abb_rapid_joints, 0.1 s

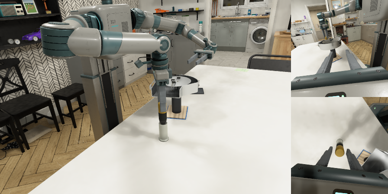R joints 90 52 -100 114 -94 81 25, 549 -280 176, 1 0 -100, -61 79 0, 56. L joints 53 70 -78 92 -18 74 -111, 470 287 211, -18 -97 -16, -98 18 0, 50. Torso joints 741. Base. Camera 925 -927 563, -52 74 -42, 83 55 -8
T_ROB_R: MoveAbsJ [90.2,52.1,-100.2,113.7,-94.4,80.6,24.6], vmax, fine, tool0;
T_ROB_R: g_MoveTo 56.2;
T_ROB_L: MoveAbsJ [52.6,69.5,-78.1,91.5,-17.6,74.2,-111.1], vmax, fine, tool0;
T_ROB_L: g_MoveTo 50.3;
Set_torso [741.4];
Set_base [0.0,0.0,0.0];

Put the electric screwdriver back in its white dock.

T_ROB_R: MoveAbsJ [94.6,52.8,-98.4,114.1,-89.7,84.5,23.7], vmax, fine, tool0;
T_ROB_L: MoveAbsJ [52.3,69.3,-78.2,91.1,-17.6,74.3,-111.5], vmax, fine, tool0;
Set_torso [745.6];
